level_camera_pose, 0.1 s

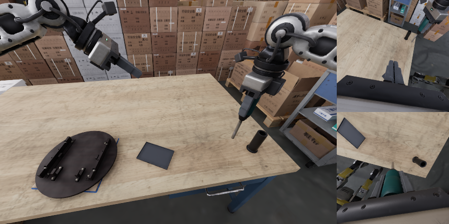R 242 256 318, -1 100 1, 79 0 62, 36. L -94 164 378, 68 70 21, 29 0 -96, 0. Base. Head 11 40. Camera 544, 0 64 77, 100 0 0
R560564329499600501579500562036 L476541344568570521529500404000 B500500500 E500500

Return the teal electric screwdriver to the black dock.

R572563334500600501579500562026 L476541344568570521529500404005
